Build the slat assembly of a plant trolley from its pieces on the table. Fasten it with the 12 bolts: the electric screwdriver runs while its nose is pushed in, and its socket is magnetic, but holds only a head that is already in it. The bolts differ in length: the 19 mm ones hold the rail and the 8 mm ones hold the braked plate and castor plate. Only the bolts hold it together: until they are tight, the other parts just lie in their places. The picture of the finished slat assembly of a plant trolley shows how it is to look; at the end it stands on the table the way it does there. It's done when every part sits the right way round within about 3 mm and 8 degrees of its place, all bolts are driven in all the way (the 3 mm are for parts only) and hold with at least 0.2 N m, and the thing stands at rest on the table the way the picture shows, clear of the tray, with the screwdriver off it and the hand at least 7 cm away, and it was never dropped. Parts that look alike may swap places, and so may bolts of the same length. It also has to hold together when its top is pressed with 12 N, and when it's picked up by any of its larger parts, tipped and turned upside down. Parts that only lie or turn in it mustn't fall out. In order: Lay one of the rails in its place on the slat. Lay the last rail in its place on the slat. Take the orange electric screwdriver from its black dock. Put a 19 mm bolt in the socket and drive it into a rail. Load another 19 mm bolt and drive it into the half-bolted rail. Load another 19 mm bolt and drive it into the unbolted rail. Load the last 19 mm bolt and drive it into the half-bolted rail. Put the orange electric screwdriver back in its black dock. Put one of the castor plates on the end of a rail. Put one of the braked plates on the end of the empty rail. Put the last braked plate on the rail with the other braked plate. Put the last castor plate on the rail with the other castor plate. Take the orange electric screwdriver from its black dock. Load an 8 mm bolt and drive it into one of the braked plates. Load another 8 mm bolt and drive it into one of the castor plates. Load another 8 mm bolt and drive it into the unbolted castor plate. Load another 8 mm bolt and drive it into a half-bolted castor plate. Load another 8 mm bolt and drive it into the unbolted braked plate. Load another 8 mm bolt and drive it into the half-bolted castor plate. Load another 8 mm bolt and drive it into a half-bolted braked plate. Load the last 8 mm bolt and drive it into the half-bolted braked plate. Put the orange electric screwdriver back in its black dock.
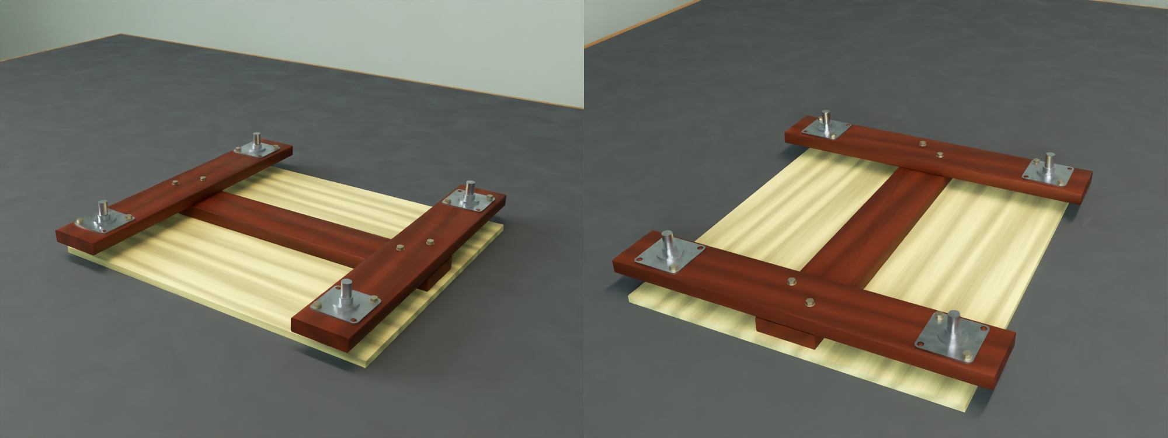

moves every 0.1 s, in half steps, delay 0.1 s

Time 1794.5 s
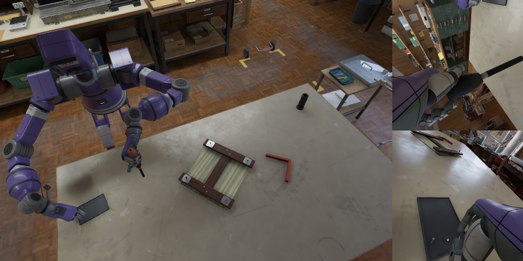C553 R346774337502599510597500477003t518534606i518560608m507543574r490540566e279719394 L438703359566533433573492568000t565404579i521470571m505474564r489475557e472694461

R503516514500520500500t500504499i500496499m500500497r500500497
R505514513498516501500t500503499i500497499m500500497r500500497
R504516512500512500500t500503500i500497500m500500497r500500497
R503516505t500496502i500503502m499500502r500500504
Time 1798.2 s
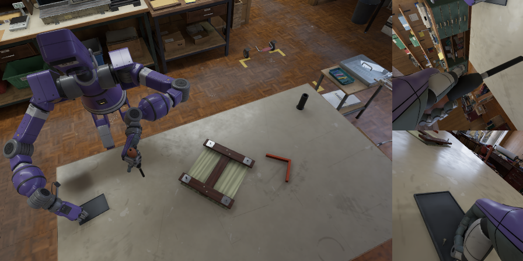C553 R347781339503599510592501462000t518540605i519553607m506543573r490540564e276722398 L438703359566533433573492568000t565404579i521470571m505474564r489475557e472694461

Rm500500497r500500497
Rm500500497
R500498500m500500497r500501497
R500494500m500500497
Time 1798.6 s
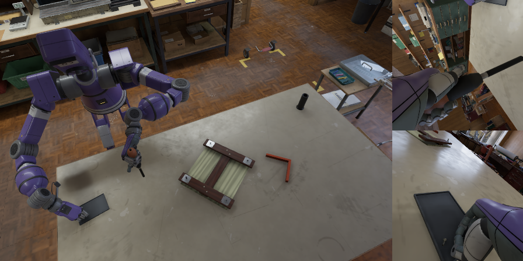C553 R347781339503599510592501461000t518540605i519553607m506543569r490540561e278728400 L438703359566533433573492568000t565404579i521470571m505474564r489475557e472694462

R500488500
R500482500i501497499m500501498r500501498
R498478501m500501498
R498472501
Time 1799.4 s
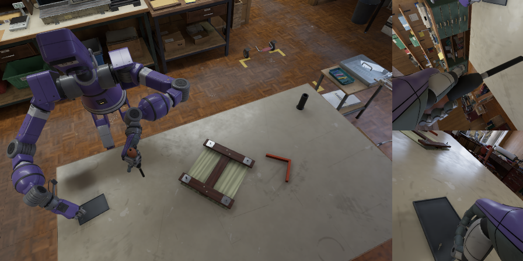C553 R347774339503600509592501462000t518540606i520553608m506544564r490542557e276725400 L438703359566533433573492568000t565404579i521470571m505474564r489475557e472694462

hold
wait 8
Rt501503498
hold
hold
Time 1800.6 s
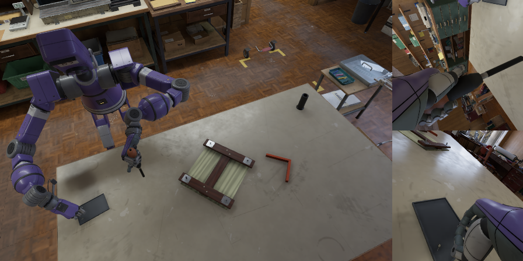C553 R347774339503599510592501461000t518540606i520553608m506544564r490542557e276725400 L438703359566533433573492568000t565404579i521470571m505474564r489475557e472694462

hold
Rt501503499
hold
hold
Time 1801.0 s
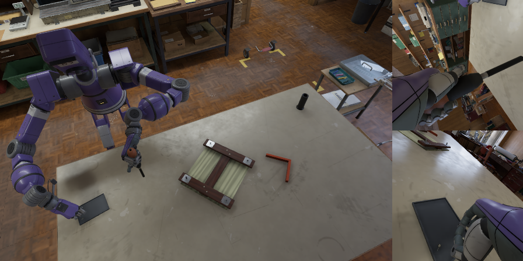C553 R347774339503599510592501461000t518540606i520553608m506544564r490542557e276725400 L438703359566533433573492568000t565404579i521470571m505474564r489475557e472694462

Ri500497498
hold
hold
hold
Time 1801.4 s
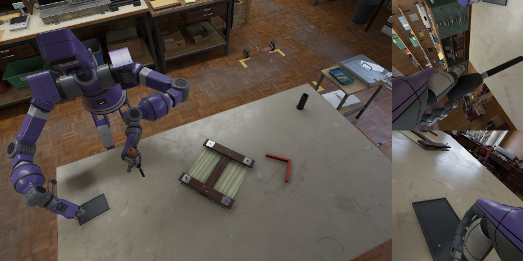C553 R347774339503599510592501461000t518540606i519553608m506544564r490542557e276725400 L438703359566533433573492568000t565404579i521470571m505474564r489475557e472694462

hold
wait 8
R500494500 L499498498
R500484500 L495498496502502504500
R504468503497496499500 L495498494505504504500
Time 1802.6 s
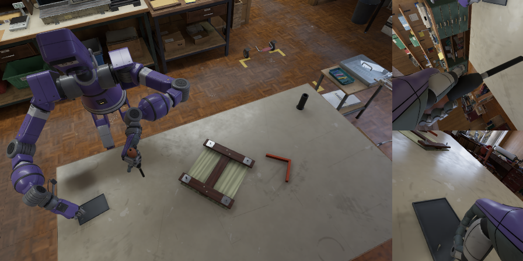C553 R347774339503599510592501461000t518540606i519553608m506544564r490542557e276725400 L438703359566533433573492568000t565404579i521470571m505474564r489475557e472694461

R508448507496490500500 L495498494505504504500
R518432513493480499500 L491500491505504506500
R530432518492472497500 L487498489505506509500
R535436520489466497500 L484498483506510511500
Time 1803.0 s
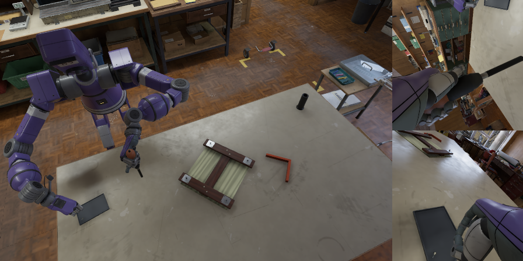C553 R349763341503600506595499469000t518540606i519553608m506544564r490542557e276722398 L436703357563537432575492566000t565404579i521470571m505474564r489475557e471693460

R537440523487464498500 L483498480508512511500
R536442526487462498500 L479498477509514513500e493482483
R535450527489462497500 L475498475510514515500
R534460525489464497500 L475500475512514514500
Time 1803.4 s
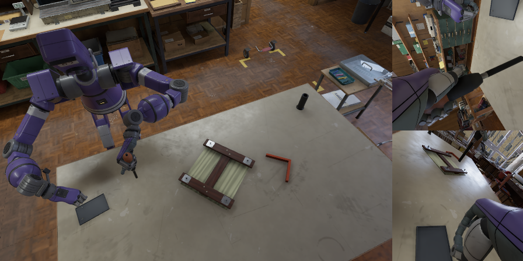C553 R356750345504600498600496495000t518540606i519553608m506544564r490542557e279719394 L432703352554546430581495559000t565404579i521470571m505474564r489475557e470691457

R533470523488464495500 L475500475512514514500
R533480523489464492500 L477500474510514515500
R534486523489464492500 L475500475510514515500
R534494523491464491500 L475500475510514515500
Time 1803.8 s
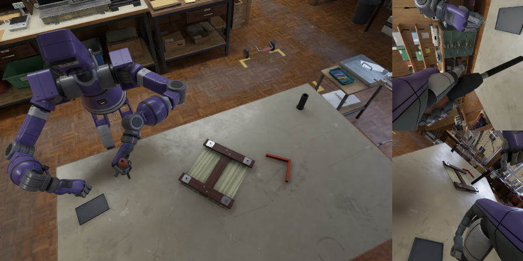C553 R363744349508599492598493519000t518540606i519553608m506544564r490542557e284718392 L427704348544555429586498551000t565404579i521470571m505474564r489475557e468689452

R532500522490464489500e521502493 L475500475510514515500
R532500522488466486500 L475502475510514515500
R532498522489468483500 L475500475510514515500
R527498522489472479500 L478500475510514515500
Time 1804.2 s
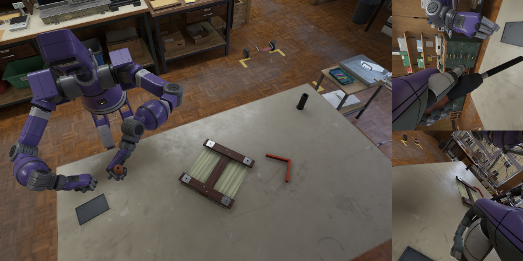C553 R371742354520597487587488548000t518540606i519553608m506544564r490542557e288719390 L421705341528565429591505541000t565404579i521470571m505474564r489475557e464689447

R522498520489474474500 L479500477509512513500
R519498519488476473500 L481502481508510511500
R520496517487480471500 L484502486507508510500
R520496517488480468500t500503499 L485502490506508508500
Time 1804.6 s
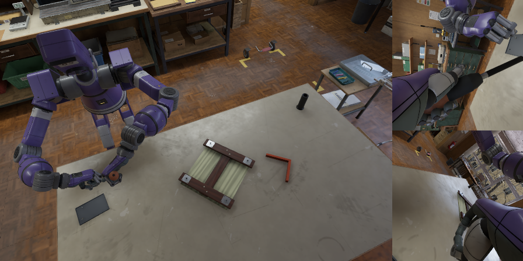C553 R377742359539591485573479565000t518540606i519553608m506544564r490542557e290724392 L416705336516572432594512534000t565404579i521470571m505474564r489475557e459690441

R520498517489482467500 L483504493505508506500
R519498515489482467500 L482506496505506506500
R518496513488482468500 L481508499505504504500
R517496511490482472500 L481510503504504503500
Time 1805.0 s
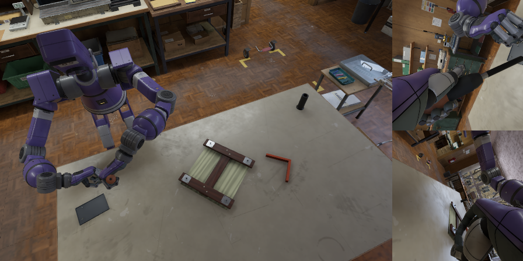C553 R382741362562577485557470577000t518540606i519553608m506544564r490542557e290730396 L412707334508575434595515529000t565404579i521470571m505474564r489475557e456691438

R515498512491486475500 L483512507502502504500
R515500510493488479500 L486512507e505500504
R511500508494490485500 L489510508
R507498505496494488500 L492504506
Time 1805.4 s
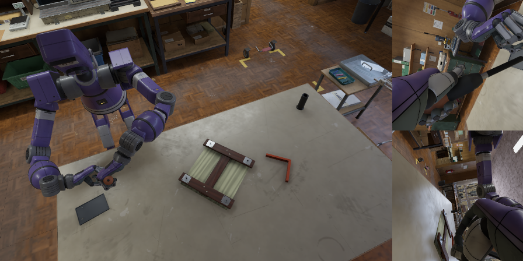C553 R387740365577563488541466585000t518540606i519553608m506544564r490542557e293734399 L408710335506576435595517528000t565404579i521470571m505474564r489475557e456692437

R504500503498496492500 L494506505
R503500501497498495500 L495502503
R503500501
R501500502
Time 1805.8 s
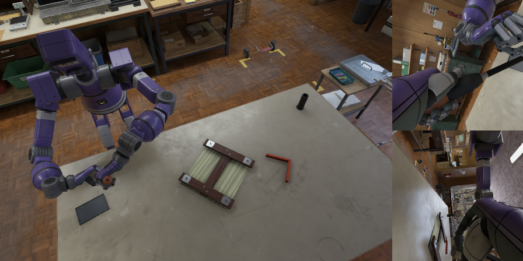C553 R388739365581557489536466587000t518540606i519553608m506544564r490542557e295736399 L407711336506576435595517528000t565404579i521470571m505474564r489475557e456692438

L501498502
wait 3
L500498500502500499500
hold
hold
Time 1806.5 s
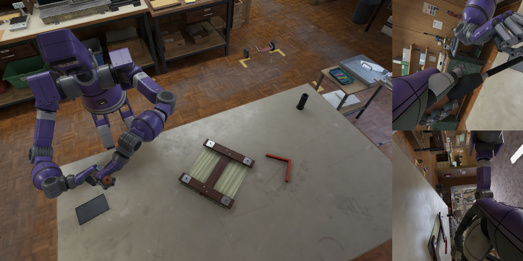C553 R388739366581557489536466587000t518540606i519553608m506544564r490542557e295736399 L407711336506576435595516528000t565404579i521470571m505474564r489475557e456692438

hold
hold
hold
hold
hold
hold
hold
hold
hold
hold
Rt500502499
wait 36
R504500498
R510498497
R515496494500498500500
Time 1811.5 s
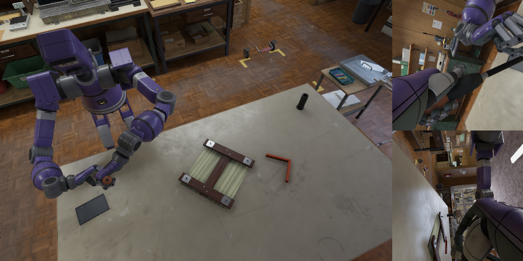C553 R389739365581557489536466587000t518540606i519553608m506544564r490542557e295736399 L407711336506576435595516528000t565404579i521470571m505474564r489475557e456692438

R519494492
R517494493
R509494495
R503494496
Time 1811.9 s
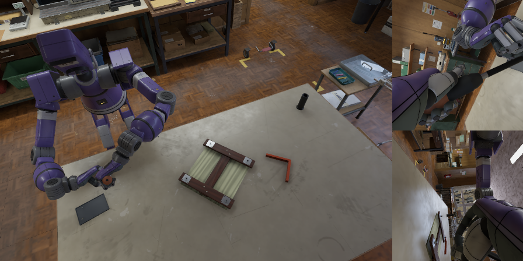C553 R392738364582557490535466587000t518540606i519553608m506544564r490542557e299735398 L407711336506576435595516528000t565404579i521470571m505474564r489475557e456692438

R501494497
R501496497
R502496499
R502496499
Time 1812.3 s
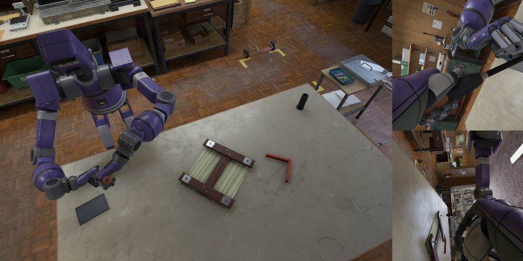C553 R392737363581557490535466587000t518540606i519553608m506544564r490542557e299734397 L407711336506576435595516528000t565404579i521470571m505474564r489475557e456692438

R502496499
Rt499502499i501496498
hold
hold
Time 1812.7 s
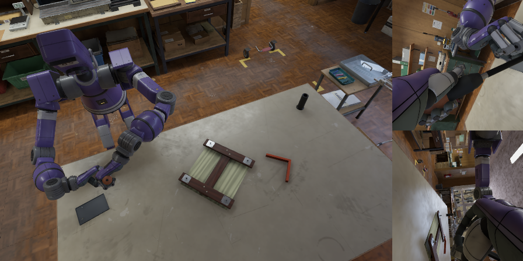C553 R393737363581557490535466587000t518540606i519552608m506544564r490542557e300734397 L407711336506576435595516528000t565404579i521470571m505474564r489475557e456692438

hold
hold
hold
hold
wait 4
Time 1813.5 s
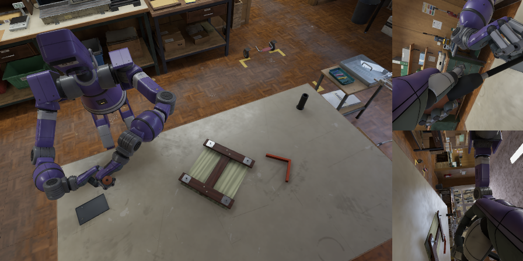C553 R393737363581557489535466587000t518540606i520552608m506544564r490542557e300734397 L407711336506576435595516528000t565404579i521470571m505474564r489475557e456692438

Rt500503498
hold
hold
R500498500498502501500
R500498500497508504500 L502500504505492497500
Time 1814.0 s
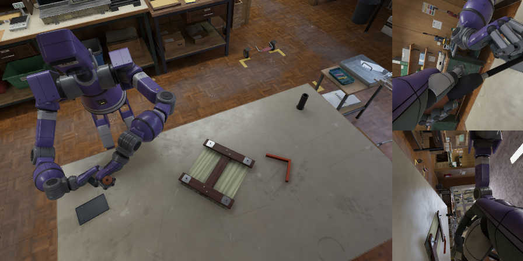C553 R393737363581557489535466587000t518540606i520552608m506544564r490542557e300734397 L407711336506576435595516528000t565404579i521470571m505474564r489475557e456692438

R500496500495514507500 L505500504508486494500
R501496502493518508500 L505500504507482492500
R501496502491518509500e474494502 L505500504509482491500
R503498501493516508500 L505500504509482491500
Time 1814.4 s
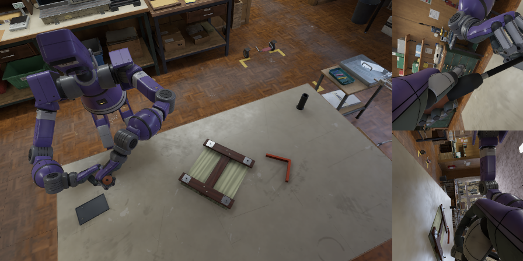C553 R392736363577560478546472584000t518539606i520552608m506544564r490542557e296734398 L408711337516578440592510538000t565404579i521470571m505474564r489475557e456689438

R503498501493516508500 L503498505509482491500
R503498505493518508500i500497498 L503500505509482491500
R502496504493518508500 L503500505507484492500
R501498502493516508500 L503498505507484492500
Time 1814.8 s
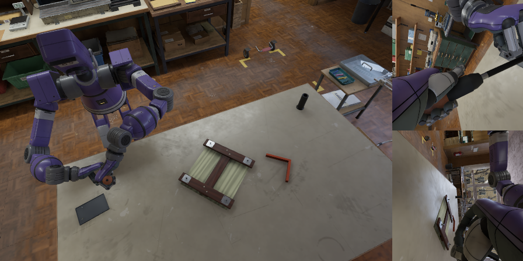C553 R393736363569564465558480579000t518539606i519552607m506544564r490542557e292733398 L410711338528580447587502549000t565404579i521471571m505474564r489475557e455685436

R501498502491516509500t500503499 L505500504509482491500
R500498500492518511500 L503500505508480489500
R500498500494518510500 L503498505506482490500
R500498500493516508500 L503498505507482492500
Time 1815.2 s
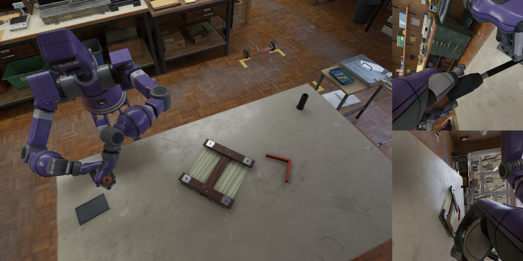C553 R392736362559566453569489571000t518539606i519552608m506544564r490542557e289732398 L411711339540580456580493560000t565404579i521470571m505474564r489475557e452681434

R499498498494512505500 L503498505508486494500
R499500498500502500500 L499498503502498499500
R499502498504490495500 L497500499496510505500
R502502499507482492500 L496500497493516508500
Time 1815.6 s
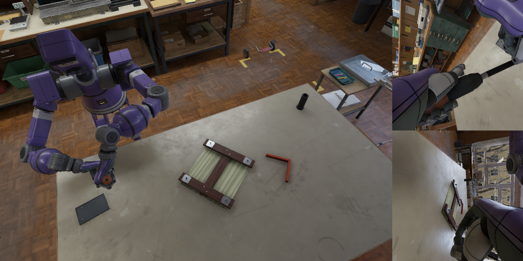C553 R392736362555566449573492568000t518540606i519552608m506544564r490542557e288731398 L412711340544580460576489564000t565404579i521470572m505474564r489475557e450679433

R502500499509482491500 L495500496493518508500
R503498501509482491500 L494498497492518511500
R501498502507482492500 L494498497492518511500
R498498501507482492500 L494498497492518511500
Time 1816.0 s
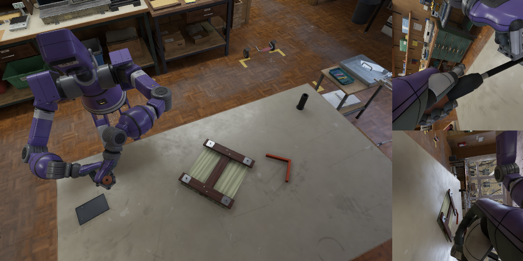C553 R393736363565565461562483576000t518540606i519552608m506544564r490542557e290732398 L411711339533580451584498554000t565404579i521470571m505474564r489475557e453683435

R497498499509482491500t500503499 L494500497494518510500
R496498497508482489500 L494500497494518510500e509514509
R497500495506484490500i501496498 L495500498493516508500
R499500494507484492500 L495498498491516509500
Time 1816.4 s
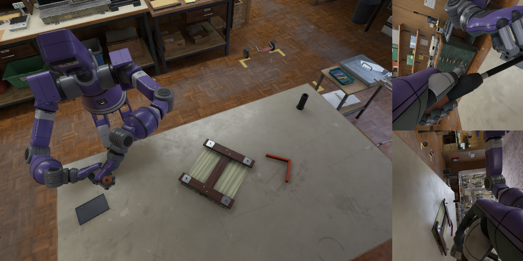C553 R392736363574562473551475583000t518540606i519552608m506544564r490542557e293733398 L409711337521580443590506542000t565404579i521470571m505474564r489475557e455686437

R502500495507484492500i501496497 L495498498491516509500
R503502496509482491500 L495500498494518510500
R502502499507484492500 L495498498494516510500
R502500499504490495500 L496498500496510505500
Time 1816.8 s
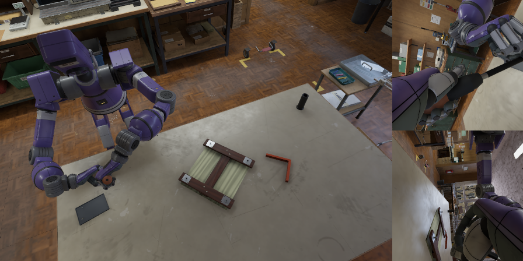C553 R393736363581558487538467586000t518540606i519552608m506544564r490542557e298734396 L407711337508577437594515530000t565404579i521470571m505474564r489475557e456690438

R501498502
hold
hold
R500500500
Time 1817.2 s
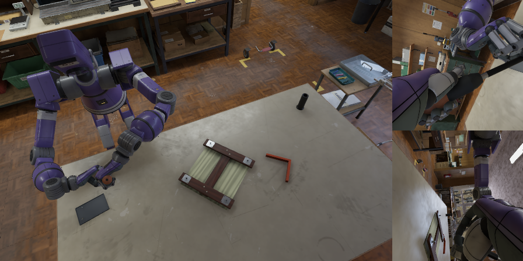C553 R393736363582557490535466587000t518540606i519552607m506544564r490542557e299734396 L407711336506576435595516527000t565404579i521470571m505474564r489475557e456692438

R498502501
hold
hold
hold
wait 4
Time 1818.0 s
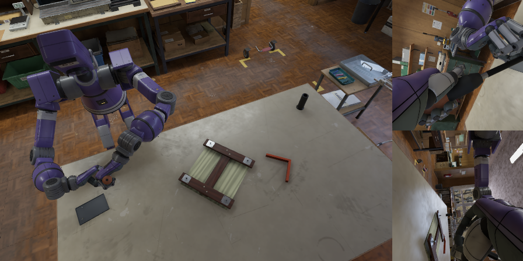C553 R393736363582557489535466587000t518540606i519552607m506544564r490542557e299734396 L407711336506576435595516527000t565404579i521470571m505474564r489475557e456692438

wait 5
R500502500i500497498
R497504499m500500501r500500501
R496506502t500502499e495496503
R496508505
R496508505m500500501r500500501
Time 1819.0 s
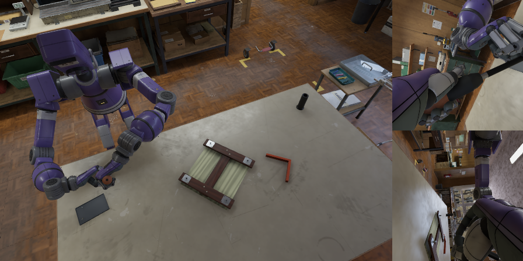C553 R392737363582557489535466587000t518540606i519553608m506544565r490542558e299733396 L407711336506576435595516528000t565404579i521470571m505474564r489475557e456692438

R496510505
R496506502t500502499i500498499m500500501
R499508503m500500501
Rm500500501
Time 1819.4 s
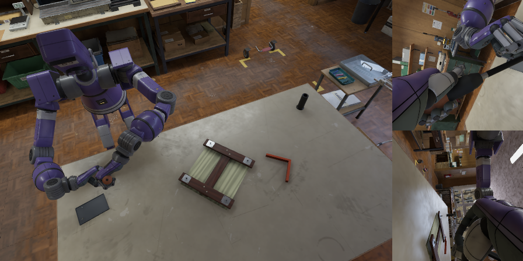C553 R392738364582557490535466587000t518541606i519551607m506544566r490542559e298734397 L407711336506576435595516528000t565404579i521470571m505474564r489475557e456692438

Rm500500501r500500501
hold
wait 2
R498500501
hold
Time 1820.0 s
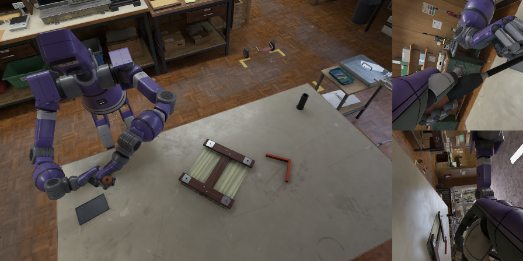C553 R392739364582557490535466587000t518541606i519551607m506544567r490542560e298734398 L407711336506576435595516527000t565404579i521470571m505474564r489475557e456692438

hold
hold
hold
hold
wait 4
